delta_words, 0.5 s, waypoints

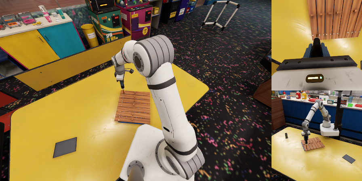R -115 591 496, 0 100 0, -8 0 -100, 30. Base. Head 22 55. Camera 785, 0 82 58, 100 0 0

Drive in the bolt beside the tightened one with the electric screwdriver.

R down 5 near 1 tipaway 0 close 30 B500500500 E500500
